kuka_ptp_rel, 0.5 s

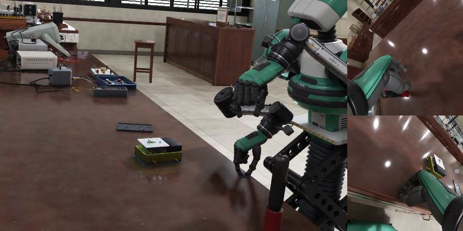R joints 57 10 -85 111 11 -108 95, 371 83 15, 0 0 -100, 99 -16 0, 6, tips 15 32 124, 15 63 125, 7 44 69, -10 41 62, -21 40 56. L joints 65 64 -30 115 64 -92 35, 519 296 276, -1 0 -100, -100 0 1, 19, tips 15 -23 124, 15 -71 126, 6 -44 74, -9 -40 66, -21 -39 59. Torso joints 207. Base. Camera 1098 1225 540, -36 -89 -26, -93 36 8

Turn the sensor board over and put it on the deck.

R: PTP_REL {A1 1.45, A2 0.30, A3 2.53, A4 -0.28, A5 1.69, A6 -0.01, A7 -2.21}
R: GRIP(2.9)
L: GRIP(19.6)
